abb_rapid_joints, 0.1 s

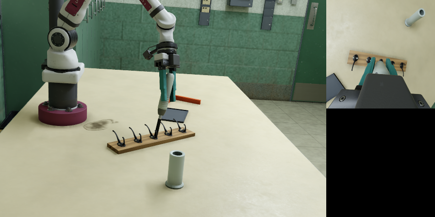R joints 13 22 116 -46 44 51, 360 -170 908, 8 -38 -92, -75 -63 20, 30. Camera 238 -1351 1252, 9 95 -31, 99 -7 8
MoveAbsJ [12.9,21.7,115.9,-46.2,44.2,50.5], vmax, fine, tool0;
g_MoveTo 29.6;

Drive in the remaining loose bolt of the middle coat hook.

MoveAbsJ [8.9,26.3,110.0,-49.9,52.6,50.0], vmax, fine, tool0;
g_MoveTo 0.0;
